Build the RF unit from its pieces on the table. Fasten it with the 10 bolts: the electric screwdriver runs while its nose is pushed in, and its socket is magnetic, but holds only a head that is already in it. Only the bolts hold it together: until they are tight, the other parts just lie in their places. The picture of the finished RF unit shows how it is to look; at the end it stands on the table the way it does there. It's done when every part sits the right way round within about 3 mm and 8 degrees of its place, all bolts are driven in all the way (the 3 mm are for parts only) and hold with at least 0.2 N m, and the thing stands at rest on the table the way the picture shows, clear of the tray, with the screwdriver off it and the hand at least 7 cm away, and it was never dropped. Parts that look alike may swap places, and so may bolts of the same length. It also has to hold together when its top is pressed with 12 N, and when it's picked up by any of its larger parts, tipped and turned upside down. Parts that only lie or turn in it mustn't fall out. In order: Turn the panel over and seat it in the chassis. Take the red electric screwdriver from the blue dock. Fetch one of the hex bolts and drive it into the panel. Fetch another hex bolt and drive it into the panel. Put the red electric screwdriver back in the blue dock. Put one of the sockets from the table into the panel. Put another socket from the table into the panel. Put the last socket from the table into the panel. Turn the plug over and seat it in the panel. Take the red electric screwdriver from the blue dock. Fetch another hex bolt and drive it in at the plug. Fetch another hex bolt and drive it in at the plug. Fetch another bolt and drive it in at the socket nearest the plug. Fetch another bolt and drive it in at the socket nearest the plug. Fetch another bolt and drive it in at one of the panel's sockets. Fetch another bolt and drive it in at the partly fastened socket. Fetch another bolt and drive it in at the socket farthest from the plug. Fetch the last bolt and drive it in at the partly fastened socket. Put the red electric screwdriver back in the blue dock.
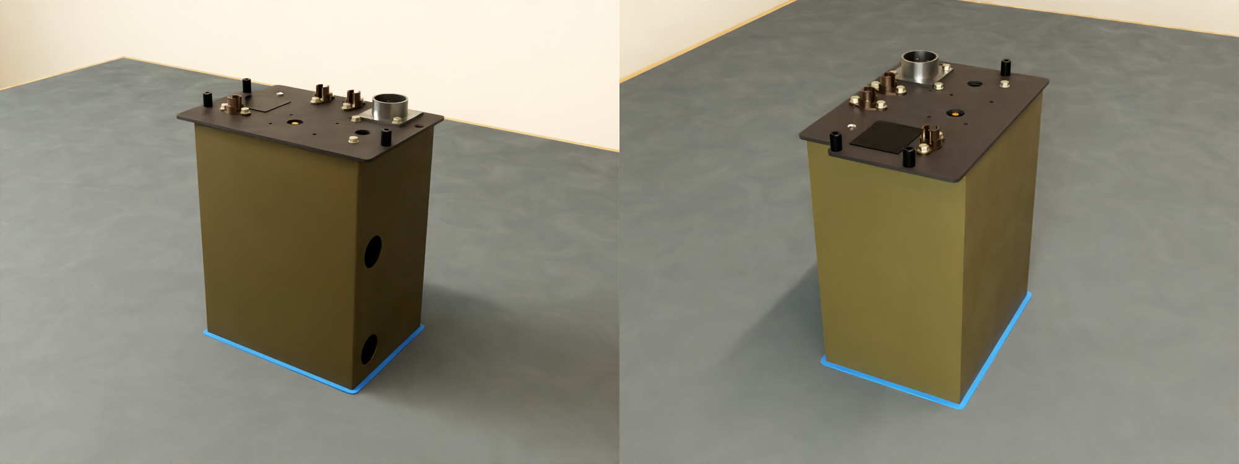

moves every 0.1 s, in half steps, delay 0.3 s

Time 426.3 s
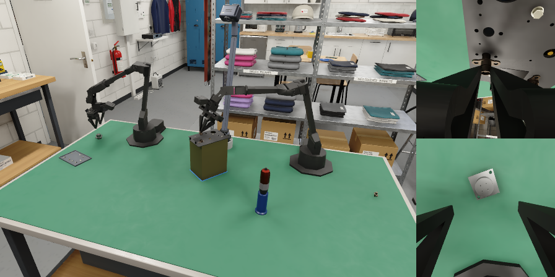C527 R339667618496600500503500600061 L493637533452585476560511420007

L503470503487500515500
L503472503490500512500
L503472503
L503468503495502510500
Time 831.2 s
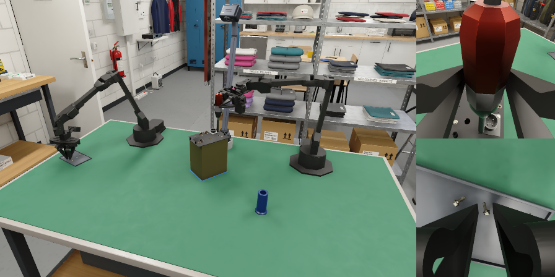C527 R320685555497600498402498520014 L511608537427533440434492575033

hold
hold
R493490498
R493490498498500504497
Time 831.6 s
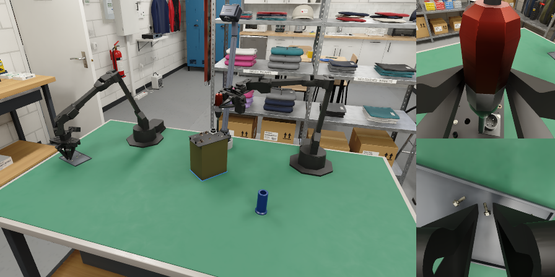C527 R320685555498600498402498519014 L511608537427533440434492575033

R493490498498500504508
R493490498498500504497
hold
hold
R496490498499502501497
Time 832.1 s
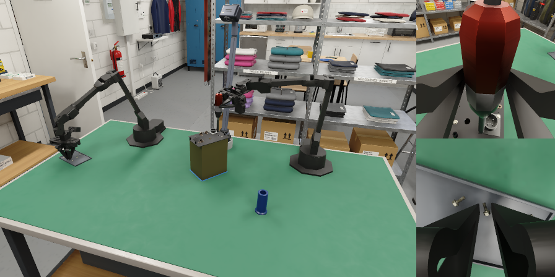C527 R320685555497600498402498519012 L511608537427533440434492575033

hold
hold
R496490498499502501508
hold
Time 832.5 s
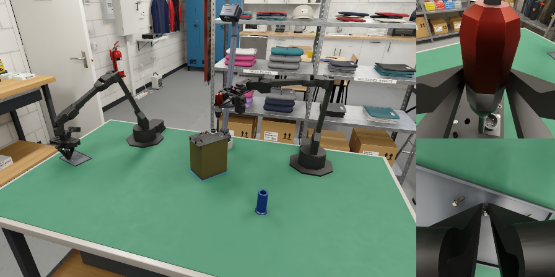C527 R320685555497600498402498519006 L511608537427533440434492575033

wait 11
R493484498497502503500
R493470498497502506500
R494462500495504507500
R494466500
R496476498497502506500
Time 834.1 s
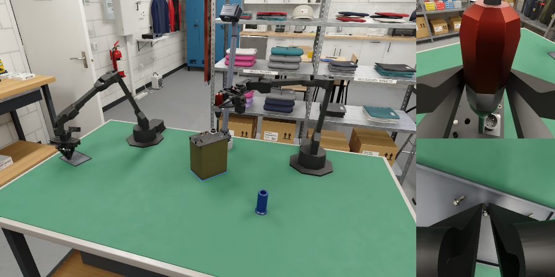C527 R320685555498600499402498519006 L511608537427533440434492575033

R497490500
R497498500497500503500
hold
hold
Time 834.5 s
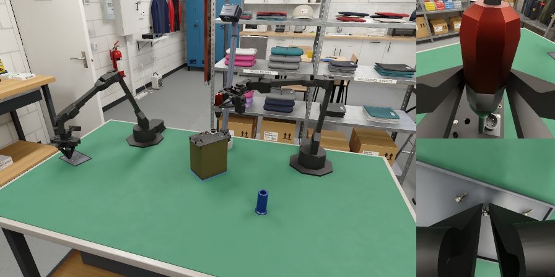C527 R321684555498600499402498520006 L511608537427533440434492575033

R496492498499500501500
hold
hold
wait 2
R493492498500500503515
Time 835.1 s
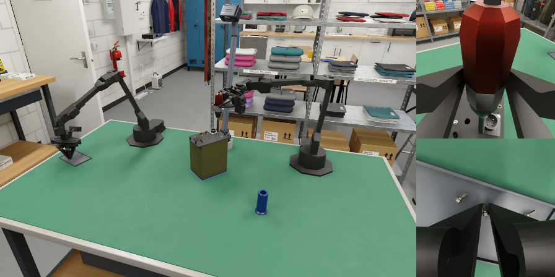C527 R321685555498600498402498520006 L511608537427533440434492575033

R493492498500500503506
hold
hold
R494490497497500503500
hold
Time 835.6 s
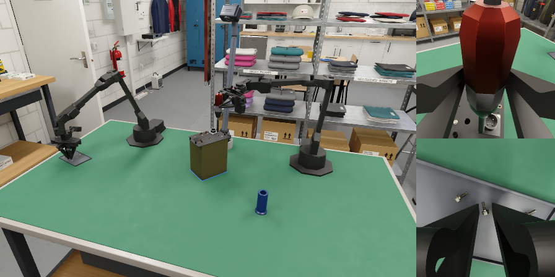C527 R321685556498600499402498520012 L511608537427533440434492575033

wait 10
R494488497
R492470491497496506500
R488446484495490507503
R487432477495478510500
R486428470494466511500
R488450470495462510496
R491476476497466506500
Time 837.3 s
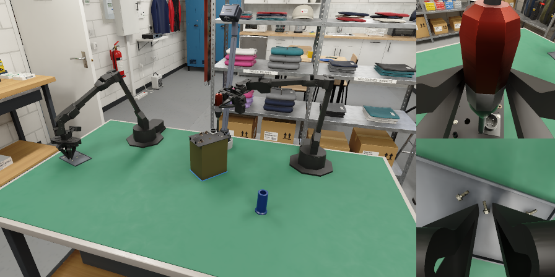C527 R321684556499600499402499518015 L511608537427533440434492575033

R495496483498478504500
R499512493499488501500
R500514494
hold
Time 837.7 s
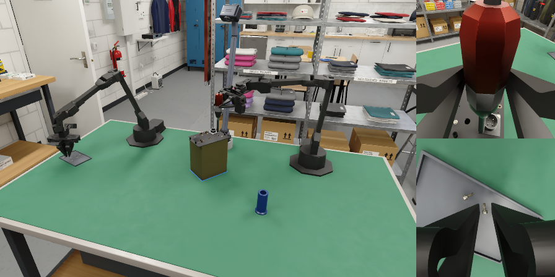C527 R321680553497600498400497499011 L511608537427533440434492575033

R500502497
hold
hold
hold
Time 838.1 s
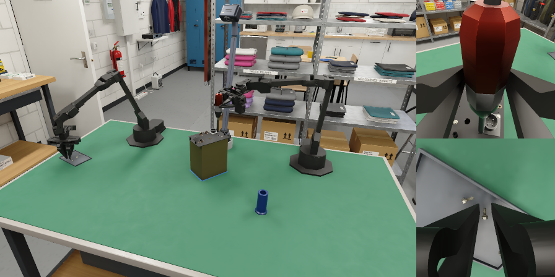C527 R321683553497600498400497496011 L511608537427533440434492575033

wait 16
R499492496
hold
hold
hold
R497494497499502501500
R496500498499512501500
R497506500499522501500
R496510501499520501500
R496510501499514501500
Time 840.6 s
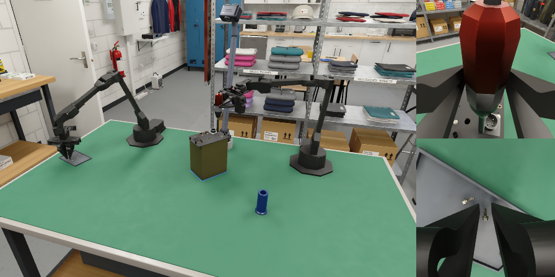C527 R321683553497600498400497496011 L511608537427533440434492575033

R496508498
R496506498
hold
hold
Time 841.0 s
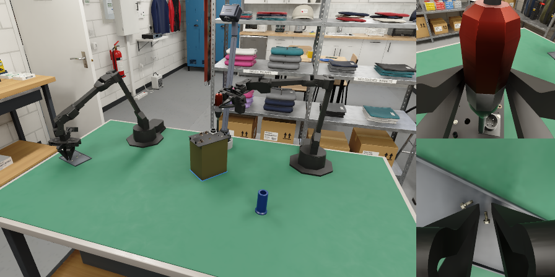C527 R321685553498600498400498505011 L511608537427533440434492575033

hold
R497500500
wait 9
R496494498
R492486497499500501488
R492482497
hold
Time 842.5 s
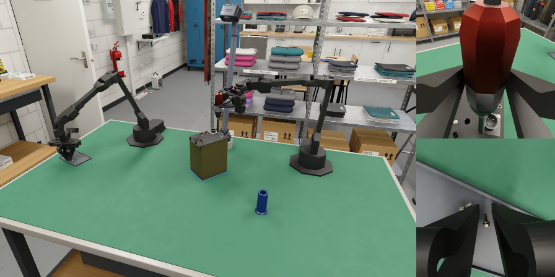C527 R321686553497600498400498507011 L511608537427533440434492575033

hold
hold
hold
hold
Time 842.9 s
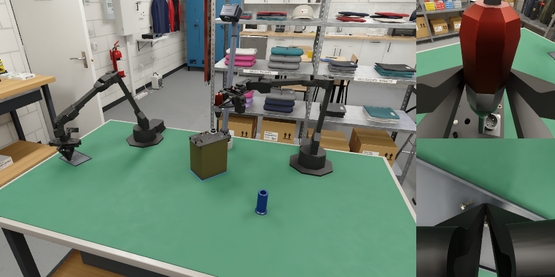C527 R321686553499600499400499507001 L511608537427533440434492575033

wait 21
R488470492497500506500
R488444490
R506424483494504503500
R539414472494510497500
R575416458492516491500
R604426447492518483500
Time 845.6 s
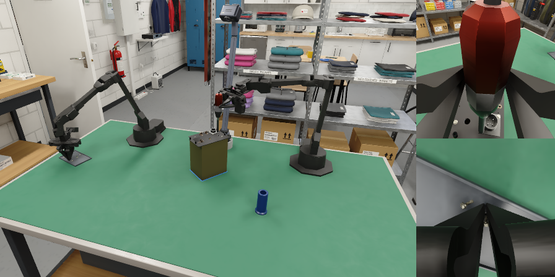C527 R321685553499600500400499507001 L511608537427533440434492575033

R621438445491522478500
R629446448494524476500
R632450451494524476500
R636450456495524474500
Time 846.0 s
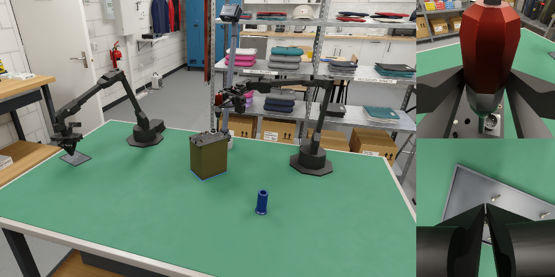C527 R330676549505600498401505514001 L511608537427533440434492575033

R637450457497524473500
R637450460498524474500
R637452463500522473500
R639452464500522473500
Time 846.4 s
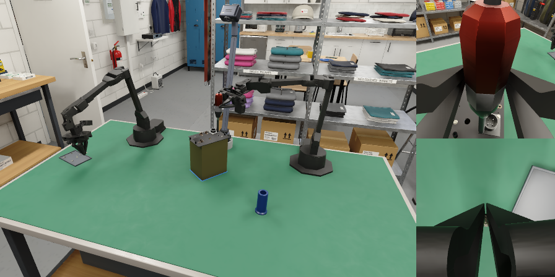C527 R351671542520598496406520528001 L511608537427533440434492575033

R640450468501522472500
R641450470501524472500
R642448474503524470500
R642450477504522469500
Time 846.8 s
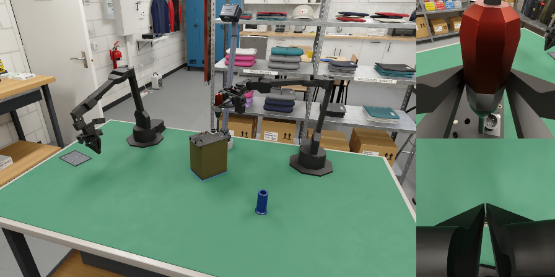C527 R372666537534594494415533541001 L511608537427533440434492575033

R642450480505524468500
R641450481505524468500
R642448483508526468500
R641446484510526466500
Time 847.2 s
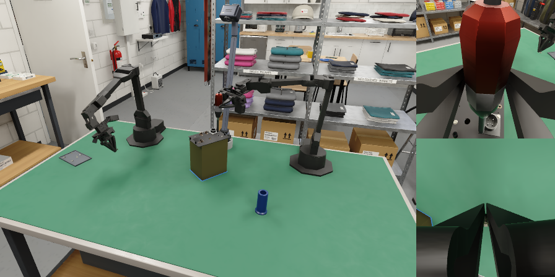C527 R394661532548587492428544554001 L511608537427533440434492575033

R642446485511526465500
R642444491515526464500
R642442494518528464500
R642440497521530461500
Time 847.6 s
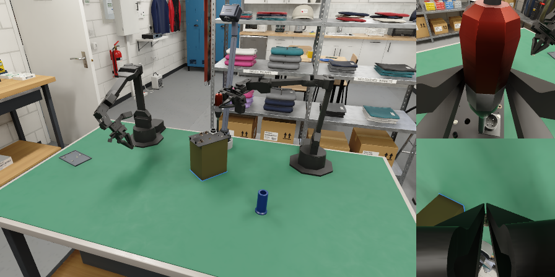C527 R416655530562578490446551567001 L511608537427533440434492575033

R642438500526530460500 L500456497498500507500
R642436500530532459500 L497436503496502504500
R639434502534534457500 L483412502497502506500
R637432504538536456500 L459390494502500511500
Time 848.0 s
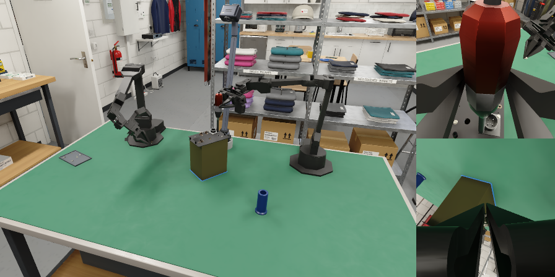C527 R437649529574567489467550580001 L511608537427533440434492575033

R630436505544538456500 L430394486514494515500
R623446506548538458500 L405410474519486512500
R607458507548534461500 L395430464518482508500
R590468509545530466500 L397448462511486506500
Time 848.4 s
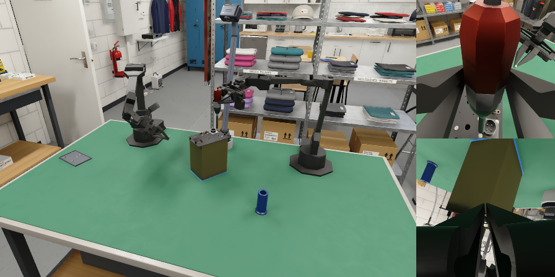C527 R459642529584552486493536593001 L509602537427534440435494576033

R568484508535524473500 L407456464500492506500
R544504506523516481500 L421456465488500508500
R524518502 L440460465483502508500
R511520500506504495500 L462472467484502509500
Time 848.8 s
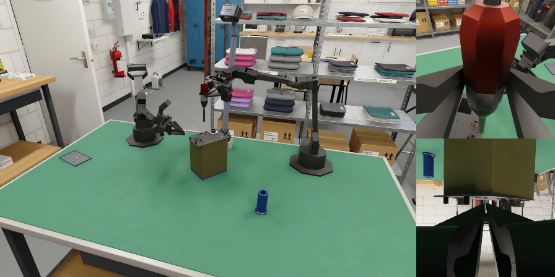C527 R477637530591538482517508598001 L493595534431538438430488570033

R504514499 L484474471488500511500
L502464476492498515500
L515462481
L518466484
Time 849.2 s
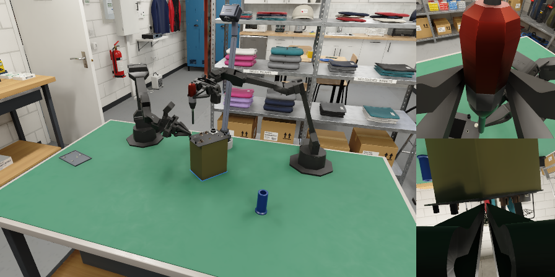C527 R482639531592534479523496597001 L482596530432536437430493571033

L520460484
hold
hold
L520438487499498514500
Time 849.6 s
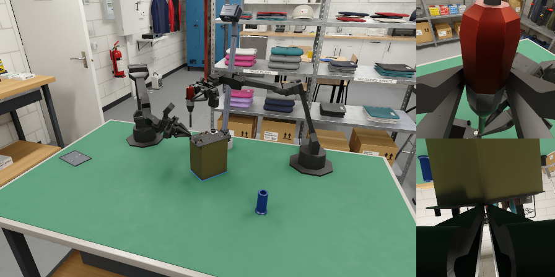C527 R482640530592533479524495597001 L480599528431533435430493571033

hold
hold
hold
hold
hold
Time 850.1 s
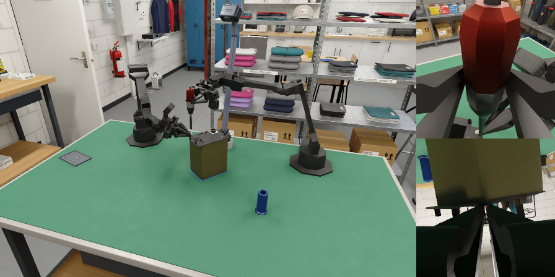C527 R482640530592533479524495597001 L480600528431534435430493571033

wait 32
L520442492
L520446489
L522448485
L522448485
L522448488
L522448491
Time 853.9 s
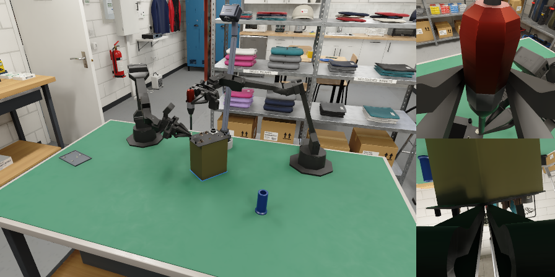C527 R482640530592533479524495597001 L481601528432534435430493571033

L520448492
L519446491
L517446486
L518448484
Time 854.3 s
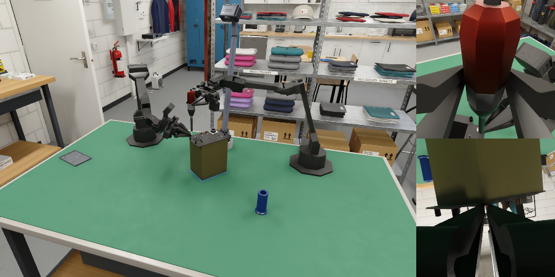C527 R482640530592533479524495597001 L481603527432534435429493571033

L518452484
L516454482
L516454482
L513452482
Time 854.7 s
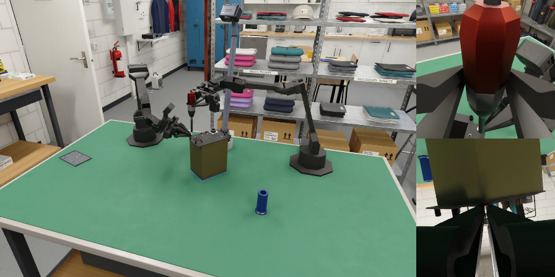C527 R482640530592533479524495597001 L481604527431533435430493571033

L514448479
L513450485
L513452496
L513454499
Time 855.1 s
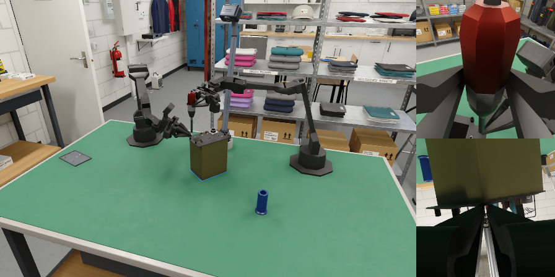C527 R482640530592533479524495597001 L482604526431532435430492571033

hold
hold
hold
L511454500
hold
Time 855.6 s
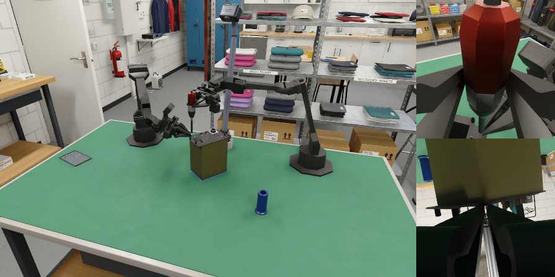C527 R482640530592533479524495597001 L482604526431533435429492570033

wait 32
L511462503
L513472505
L514482503
L514492501
L511498498
L510502496
R503500503 L509504497
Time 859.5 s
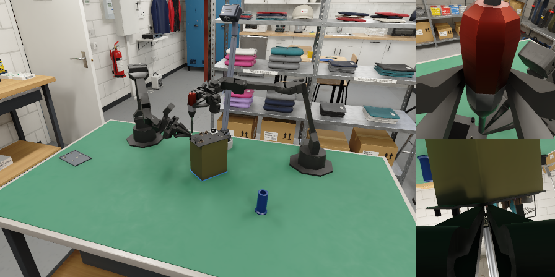C527 R482640530592533479524495597001 L482604526431531434429492570033

L506504497
L506506497
L504508499
L501508499
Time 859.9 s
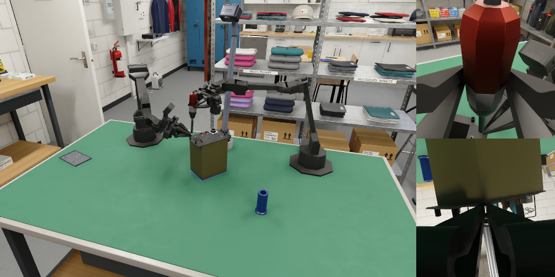C527 R482640530592533479524495597001 L483605526430529435430490571033

L500508500
L499498499
L497486494
L494476497
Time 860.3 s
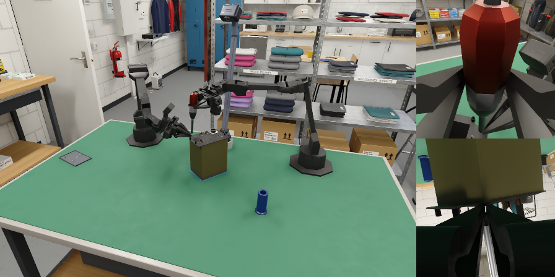C527 R482640530592533479524495597001 L483605526430528435430490571033

L494472500
L496472501
hold
hold
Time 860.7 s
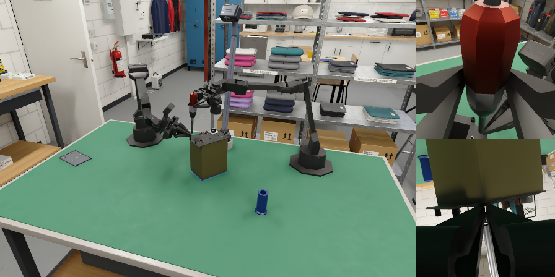C527 R482640530592533479524495597001 L483604526430529435430491571033

hold
hold
hold
hold
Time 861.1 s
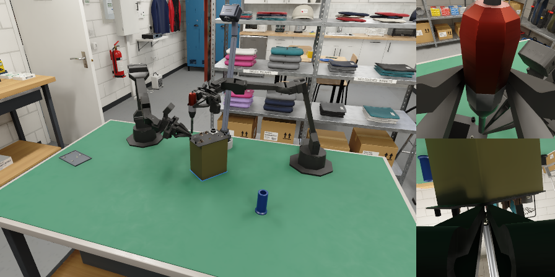C527 R482640530592533479524495597001 L482604526431531435429492570033

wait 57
L501466499
L502458493
L503450492
L502444493
L501440499
L500440506
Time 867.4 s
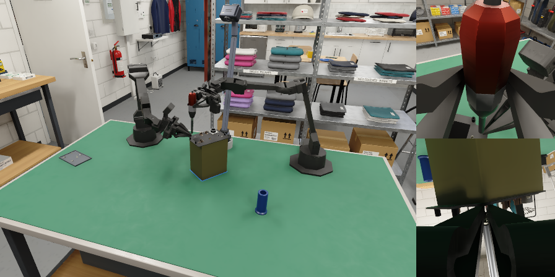C527 R482640530592533479524495597001 L482604526431532435430492571033

L497442511
L494442517
L494444520
L495444521
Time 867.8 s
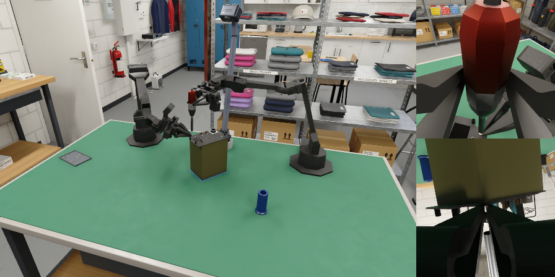C527 R482640530592533479524495597001 L482602526432532435429492570033

L498448515
hold
hold
hold
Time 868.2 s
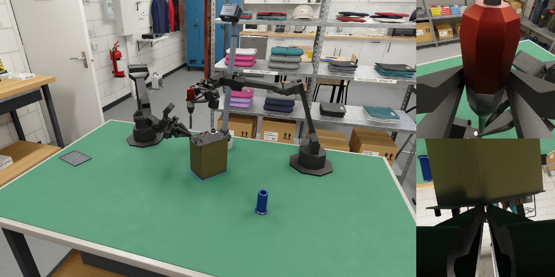C527 R482640530592533479524495597001 L480599528432532435429492570033

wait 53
R501494501497498497500
R500484500496498490500
R500480500495500483500
R501478499494502476500
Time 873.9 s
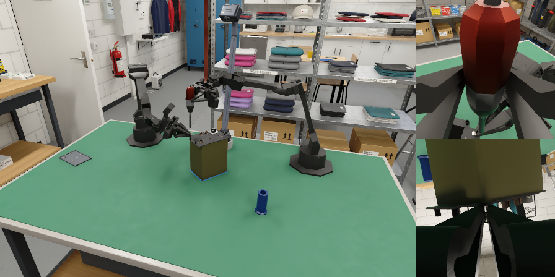C527 R482640530592533479524495597001 L480599529432532435429492570033

R500484497494502473500 L503456506498504507500
R500494497494504476500 L500450508497506503500
R497500497496504481500 L504444504
R497506497 L513436493498502510500
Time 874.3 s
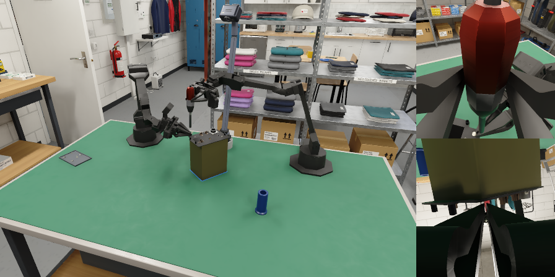C527 R482639531594527479523496597001 L480599529432532435429492570033

R497504497499502493500 L517442486499498514500
L520448484
L521454481
L522454480
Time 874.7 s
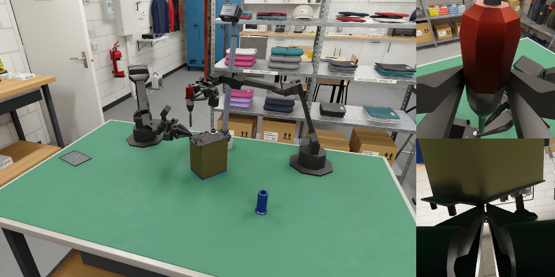C527 R483639531596517478523495597001 L480598529431534436430495572033

L523450481
hold
L520440487
hold
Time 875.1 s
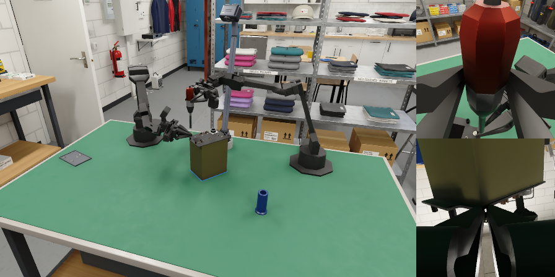C527 R483640531596516478523495597001 L480600529431534436430494571033

hold
hold
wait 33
L520442492
L521446494
